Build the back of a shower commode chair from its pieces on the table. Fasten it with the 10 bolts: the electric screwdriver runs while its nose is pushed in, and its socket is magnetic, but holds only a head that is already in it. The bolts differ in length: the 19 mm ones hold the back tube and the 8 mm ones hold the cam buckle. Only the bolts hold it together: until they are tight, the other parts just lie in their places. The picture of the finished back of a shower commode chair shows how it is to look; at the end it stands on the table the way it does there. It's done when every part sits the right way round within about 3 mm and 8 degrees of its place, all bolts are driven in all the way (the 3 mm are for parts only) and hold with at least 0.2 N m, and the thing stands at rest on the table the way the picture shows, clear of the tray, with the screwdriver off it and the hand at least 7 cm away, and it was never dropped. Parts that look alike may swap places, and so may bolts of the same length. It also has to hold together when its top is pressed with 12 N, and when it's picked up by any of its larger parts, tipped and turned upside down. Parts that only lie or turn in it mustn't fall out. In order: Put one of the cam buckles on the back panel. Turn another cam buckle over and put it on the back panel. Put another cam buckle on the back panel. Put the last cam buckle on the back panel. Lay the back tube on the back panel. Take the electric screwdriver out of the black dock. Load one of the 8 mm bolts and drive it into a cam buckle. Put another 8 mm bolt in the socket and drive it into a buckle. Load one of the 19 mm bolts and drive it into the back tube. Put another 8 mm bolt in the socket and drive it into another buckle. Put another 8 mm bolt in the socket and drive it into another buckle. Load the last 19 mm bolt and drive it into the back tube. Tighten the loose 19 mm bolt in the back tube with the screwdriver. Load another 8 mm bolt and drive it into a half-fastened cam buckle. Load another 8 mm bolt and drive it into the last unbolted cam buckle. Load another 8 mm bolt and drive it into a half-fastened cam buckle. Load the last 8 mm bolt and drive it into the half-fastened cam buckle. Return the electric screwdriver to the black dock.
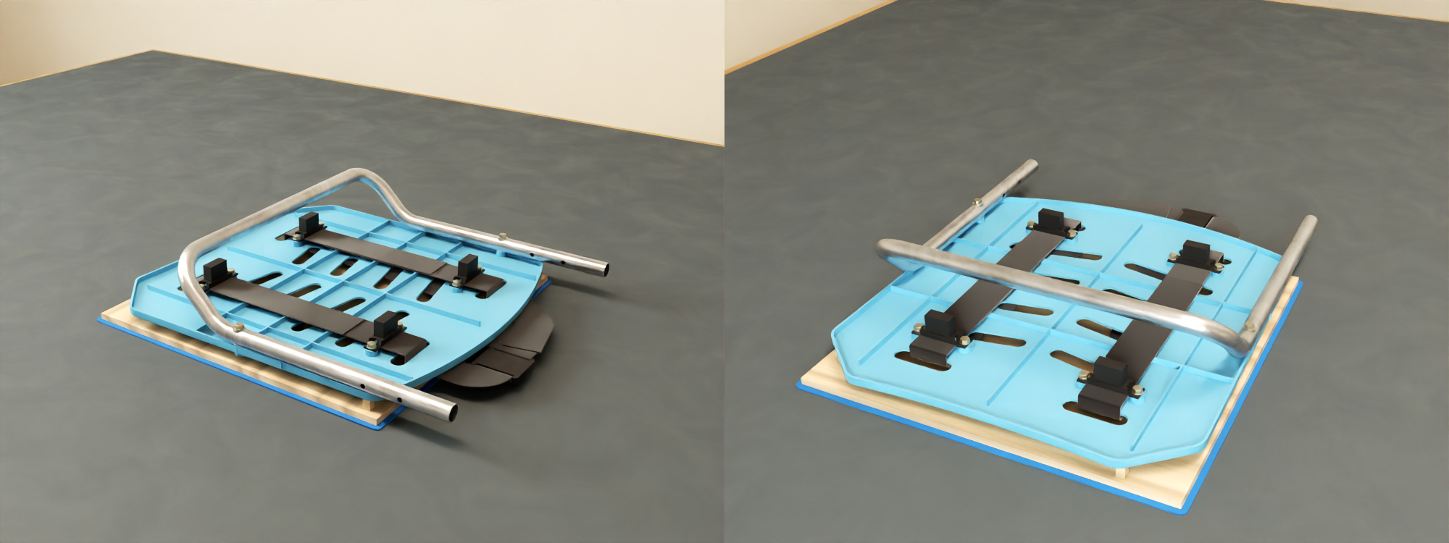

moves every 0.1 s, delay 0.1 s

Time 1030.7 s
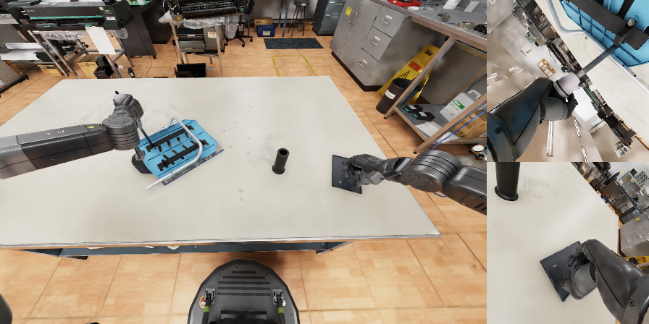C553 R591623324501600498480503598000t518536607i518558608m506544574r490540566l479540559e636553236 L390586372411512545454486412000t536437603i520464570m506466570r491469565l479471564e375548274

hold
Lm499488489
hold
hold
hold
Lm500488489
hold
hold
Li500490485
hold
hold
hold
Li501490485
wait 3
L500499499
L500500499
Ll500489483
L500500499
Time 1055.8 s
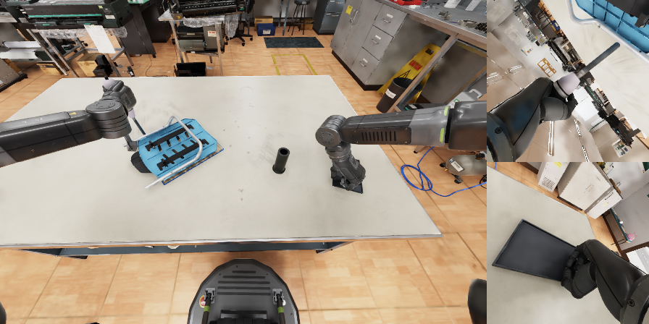C553 R585628323497600494584499446000t518539607i519554608m506544574r490540566l479540559e605536290 L390575371411512545454486412000t536437603i520464570m505466570r491469565l478471564e374544271

R501500499t500504500i499500500
Rt500501499i500498499
R501499499t501502497i501496497m500500497r500500497l500500498
R501496499
R501493499t500503498m500500497r500500497l501500497 Li500490485
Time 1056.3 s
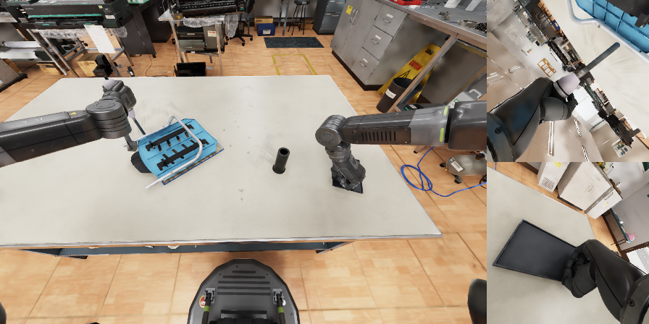C553 R585627323497600494584499446000t518540606i519553608m506544572r490540564l478540558e605536290 L390575371411512545454486412000t536437603i520464570m505466570r491469565l478471564e374544271

R500492499i500496498m500500497r500500497
Rm500500497r500500497l501501498
Rm500500497r500500497l500500498 Li501490485
R501499499m500500497l500500498
Rm500500497r500501498l500501498
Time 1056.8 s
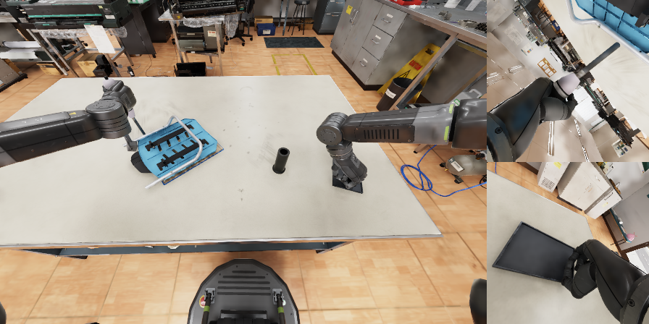C553 R585625323497600494584499446000t518539606i519552608m507544568r490540560l479540554e605535289 L390575371411512545454486412000t535437603i519464570m505466570r491469565l478471564e374544271

hold
Rm500501498l500501499
Rr500501499
hold
Rr499501499
Lr499487488
hold
Ll500488483
hold
hold
hold
Li502490485
hold
hold
hold
hold
hold
hold
Li501490485
Lr498487489
hold
Ll499489484
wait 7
Ri501496497
hold
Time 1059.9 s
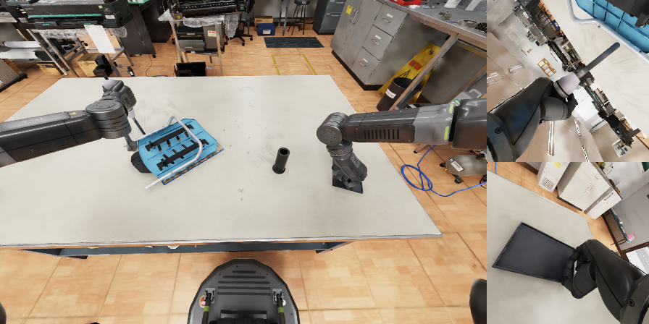C553 R585625323497600494584499446000t518539606i519552608m507545564r490542558l478541552e605535289 L390575371411512545454486412000t536437603i520464570m505466570r491469565l478471564e374544271

Rt499503499
hold
hold
hold
Lr498488488
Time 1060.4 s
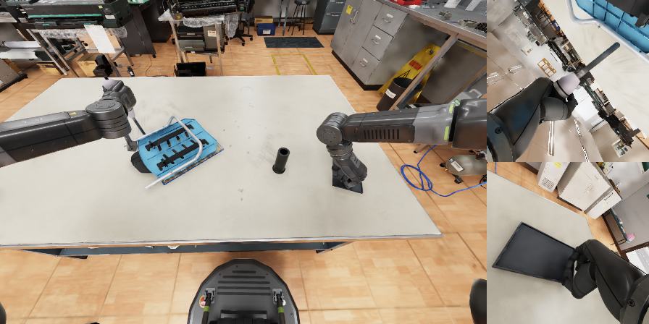C553 R585625323497600494584499446000t517539606i519552608m507545564r490542558l478541552e605535289 L390575371411512545454486412000t536437603i520464570m505466570r491469565l478471564e374544271

hold
Lm500488490
Li501490485
hold
hold
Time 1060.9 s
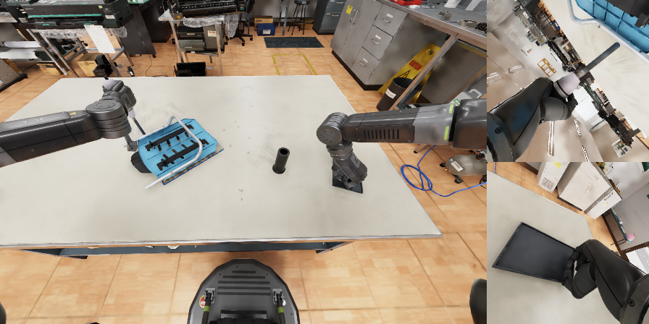C553 R585625323497600494584499446000t517539606i519552608m507545564r490542558l478541552e605535289 L390575371411512545454486412000t536437603i520464570m506466570r491470565l478471564e374544271

R501498499 L502497499
R500495499500498500500t501503499 L507495500500502499500
R499489500499494501500 L512493501500504498500
R494479503495485503500 L516491501500505497500
R489470507491477504500 L518490501499506496500
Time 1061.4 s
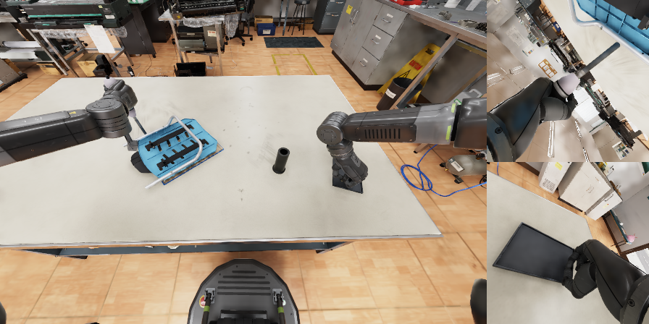C553 R585624323497600494585499448000t517539606i519552608m507545564r490542558l478541552e605534289 L392574372412513547452487413000t536437603i520464570m506466570r491470565l478471564e374544271

R483465509488471505500 L522489502499508496500r499487489
R480463510487469505500 L525488503499509495500
R479463511486468506500 L527487503499509495500
R478463511486467506500 L528486503499509495500m499488489
R479464511486467506500 L528488503499510495500
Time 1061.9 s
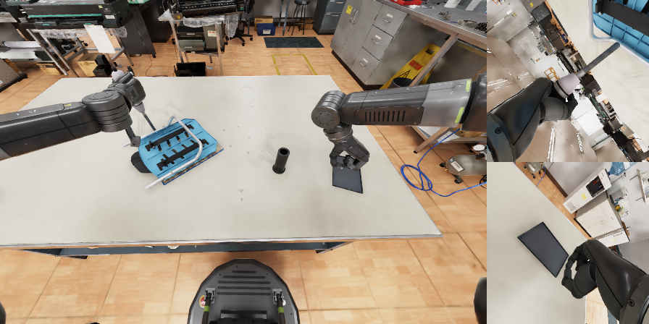C553 R577608326496596474600501490000t517539606i519552608m507545564r490542558l478541552e601527290 L402570373420518557441489420000t536437603i520464570m506466570r491469565l478471564e375542272

R478464511486467506500 L528488503499510495500
R479468512487467505500e484484503 L528490502499510495500l500488483e504493504
R479473513488466505500 L529489502499510495500
R480478515489466505500 L530491502499510494500
R481482516490466505500 L530492502498510494500
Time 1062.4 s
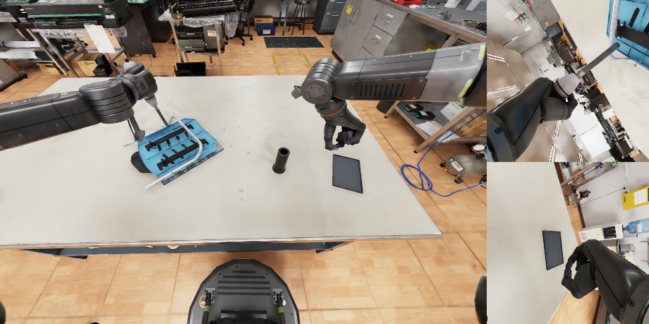C553 R566592332510588453588515546000t517539606i519552608m507545564r490542558l478541552e594519291 L417565376433525569427493432000t536437603i520464570m505466570r491469565l479471564e377539274

R482487518492465504500 L530493501498510495500
R483491519493465504500e493496502 L529494500499510495500
R483494520494465505500 L529495499499510495500m500488489
R484496520495465505500 L530497497499510495500
R484498519496464505500 L530498496499510495500i500490485
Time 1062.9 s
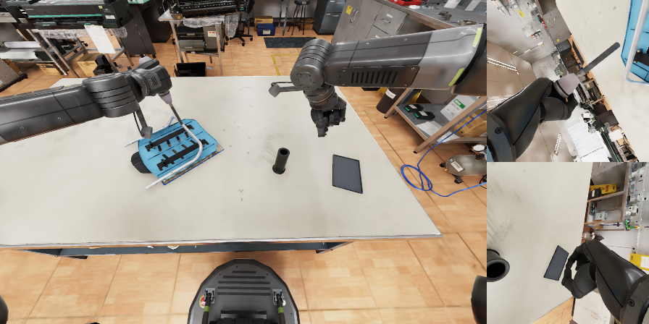C553 R559587340529583452553527580000t517539606i519552608m507545564r490542558l478541552e591518292 L429564377445531578418498443000t536437603i520464570m505466570r491469565l479471564e378539276

R484499518497464505500e503503500 L531499495499510495500
R484499517498464505500 L530499494498510495500
R484499515499464505500 L529499493498510495500
R483499513500464505500 L529500491499509495500
R483499511501464505500 L528501490499508496500i501490485e505499506
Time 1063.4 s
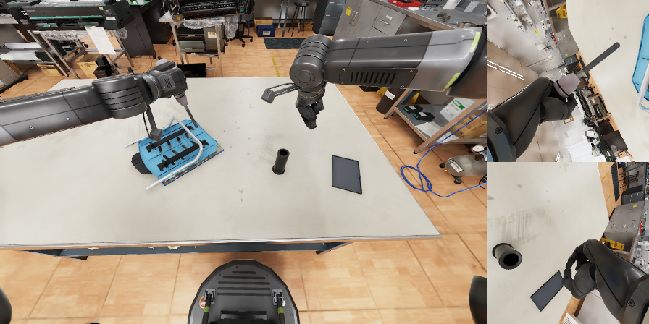C553 R552587350547584471498534594000t517539606i519552608m507545564r490542558l478541552e592521293 L444565376461536585410503457000t535437603i519464570m505466570r491469565l479471564e380540278

R484499510502465505500e512507495 L528502489499508496500l499489484
R484499508503465505500 L527502488499508496500e504500505
R484498506504465506500 L527502487499508496500
R483496504505464506500 L527500485499508496500
R484501501506465506500 L526506483498508497500
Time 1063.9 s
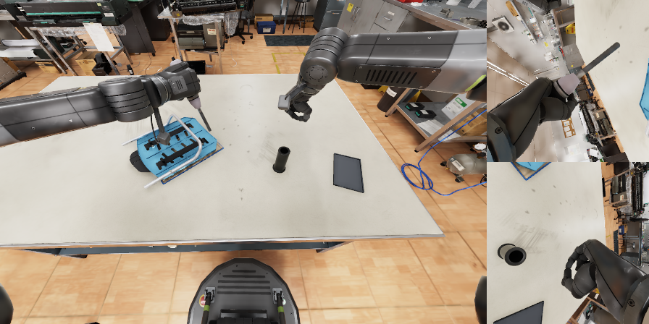C553 R543586356547588505439528574000t517539606i519552608m507545564r490542558l478541552e599524289 L458566370476539589405509470000t535437603i519464570m505466570r491469565l478471564e382540280

R483502501507465506500 L525506483498507497500
R483504498507465507500 L524505483499507497500
R483506494507465507500 L524505482499506496500
R482508488508465507500 L524505481499506497500
R480511482510466507500t500504497i500498499e516524492 L523505480499506497500
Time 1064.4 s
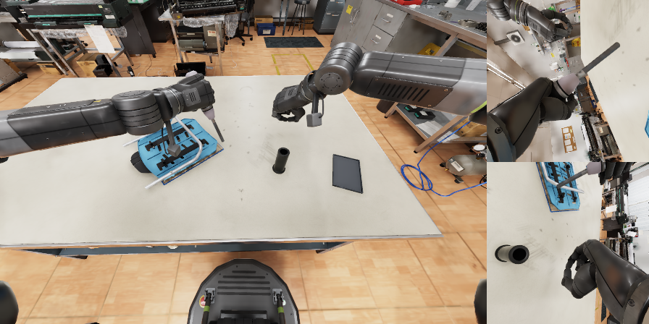C553 R534588357526589537406514531000t518540606i520551606m507545564r490542558l478541552e607534287 L470569363488541590403514481000t535437603i519464570m505466570r491469565l478471564e383543282

R478516473511466507500 L523505480499506497500i502490485
R477519465512467508500 L523505480499506497500r498488488
R475524460513467508500t501503499 L523506480499506497500
R475524460513467508500 L522506481499506497500
R475525459513467508500 L519506483499505498500
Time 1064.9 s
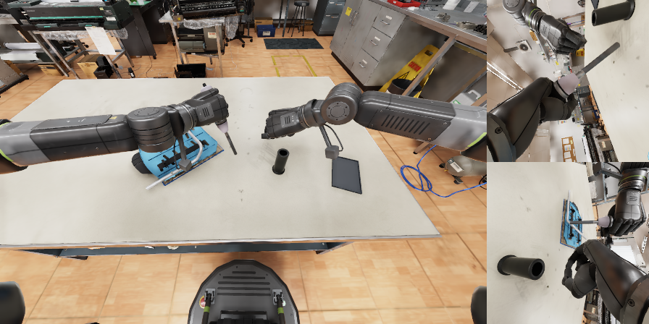C553 R522598345489581558402502479000t517541606i519551607m507545564r490542558l478541552e615549283 L481574355499542591402518490000t536437603i520464570m505466570r491470565l478471564e385548286

R475525460513467509500e506539493 L517508485499504498500m500488490e506506508
R475526460514467509500 L515508487499503498500
R475525463513468508500 L514509488499503498500
R478520469511473507500 L510507491
R483515475509479506500 L506507493
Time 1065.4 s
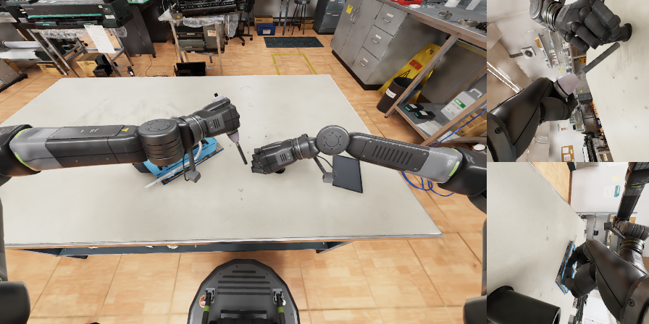C553 R508608327449565557426500433000t518541606i519551607m507545564r490542558l478541552e615566280 L489577348505543590402521496000t536437603i520464570m506466570r491470565l478471564e388551288

R490508485 L504507496i501490485
R496503494502495501500 L503506497
R499499499
L500501498
hold
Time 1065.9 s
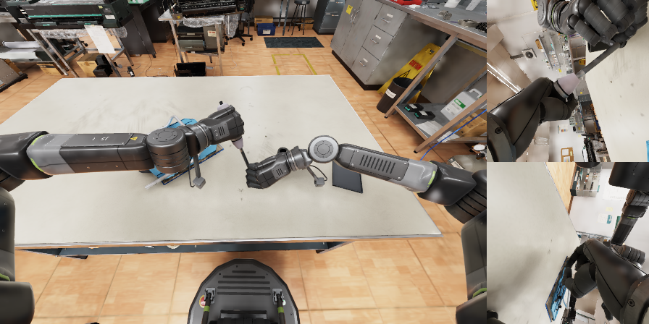C553 R504611322438559552436501423000t518541606i519551607m507545564r490542558l478541552e614571280 L491580347506543590402521496000t536437603i520464570m506466570r491470565l478471564e389553289

hold
Ll500488483
Lr499487489
hold
hold
hold
Lm499488489
Lr498487489
L500498499
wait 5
Ll499489484
hold
hold
hold
Lm500488489
hold
Li500490485
hold
hold
hold
hold
Li501490485
hold
hold
hold
Lr499487488
hold
hold
Lm500488490l500489483
R502494503498504500500t500502499i500498500m500499501r500500501 L499496499499499501500i502491485
R506486511495509500500t500499500i500502501m500499505r500500503l501498502 L498493501
R511474521490516500500t500496500i499506501m500497506r500499504l500499503e504479501 L495489504500498501500
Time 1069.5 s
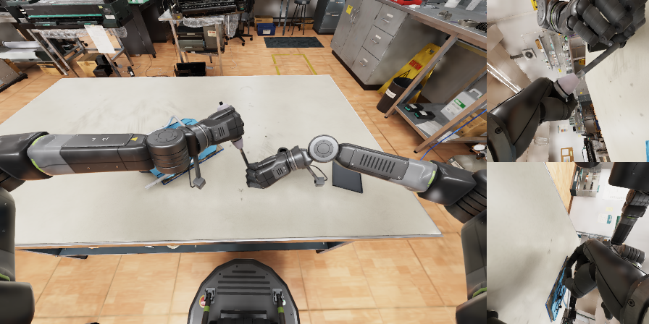C553 R504611323439559552436501424000t518541606i519551607m507545564r490542558l478541552e614570280 L490580347505543590402521496000t535437603i520464570m506466570r491469565l479471564e389553289

R516466530486521499500t500495501i499507501m500500507r500499507l500499506 L490488507499497502500
R517462535483526499500l500499505 L485485511500496502500
R516466534482528499500t500498500i500502500m499501503r500499503 L482485515499495503500r498487489
R514474532482529500500m499500502r500500501e499467505 L478485517500494503500
R513483530481529500500 L476484519499494504500
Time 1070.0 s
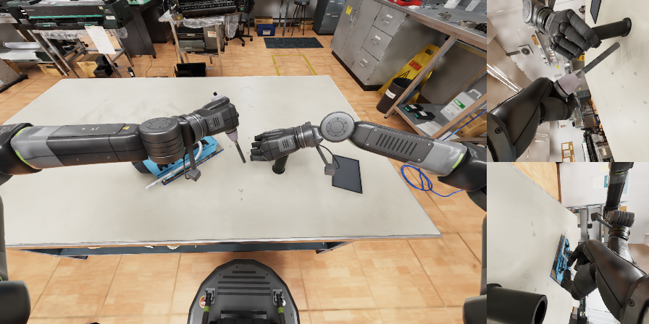C553 R512598336458572555414487451000t517536607i518558608m506544573r490540565l478539559e616559281 L485576351499543590402518491000t536437603i520464570m506466570r491469565l479471563e387548288

R512492529481529500500m500500501 L473485516499493504500i501491485
R511496530481529499500 L471484512500491505500
R513498535482529499500e485470512 L469486506500489506500e494484491
R514498541482529499500 L468486502500488507500
R516500546482529500500 L468487498500487508500
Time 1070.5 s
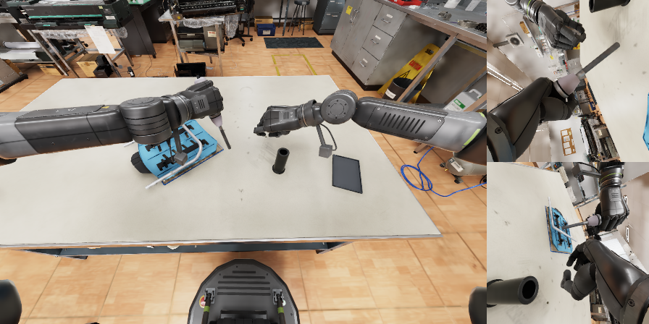C553 R520595353485589542402481506001t517535606i519559608m506543574r490541566l479539559e610542286 L471569359482542589403509477000t536437603i520464570m506466570r491469565l479471563e384540283

R516504549481529500500 L468489494500487508500
R515511551482528500500e467492524 L471492488500487508500
R514518551483527499500 L474495480499487507500i500490485e495492492
R514526550484525499500 L479497475499488506500
R514529548485524499500 L483497474500490505500m499488489
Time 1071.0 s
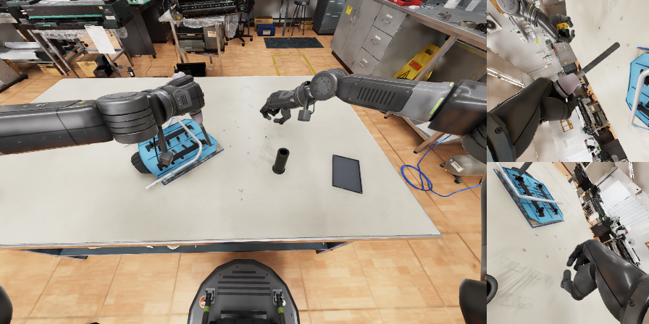C553 R527601375499599517416490553001t517535606i519559608m506543574r490541566l479539559e595540297 L456566354459538583410497457000t536437603i520464570m506466570r491469565l479471563e381537279

R512531542487521499500 L488501475500492505500
R509525535490517499500 L491500478500493504500e500496499
R506516522494511500500 L494499484500495502500
R503508510497505500500 L498498490500497501500
Li501491485
